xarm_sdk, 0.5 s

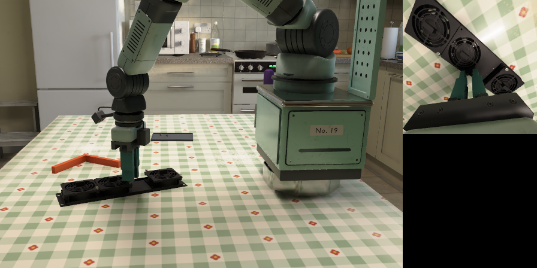R 436 47 49, 0 0 -100, -34 -94 0, 16. Camera 362 1009 400, -10 -96 -25, -100 10 1
arm.set_servo_cartesian([435.8, 46.9, 48.8, -180.0, -0.2, -20.0])
arm.set_gripper_position(140)

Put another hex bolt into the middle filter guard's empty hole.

arm.set_servo_cartesian([420.3, -42.1, 77.5, -180.0, -0.3, 10.7])
arm.set_gripper_position(195)
